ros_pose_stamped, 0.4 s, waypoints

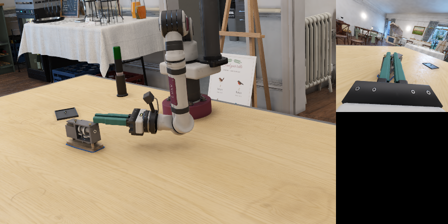R 376 25 94, 64 -76 11, -77 -62 16, 8. Camera 1064 1154 505, -62 -73 -30, -74 66 -9
pose: {position: {x: 0.3755, y: 0.0254, z: 0.0941}, orientation: {x: 0.625, y: -0.232, z: 0.650, w: 0.366}}
gripper: {position: 0.0081}

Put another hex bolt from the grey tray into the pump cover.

pose: {position: {x: 0.3762, y: 0.0254, z: 0.0906}, orientation: {x: 0.625, y: -0.233, z: 0.649, w: 0.366}}
gripper: {position: 0.0004}
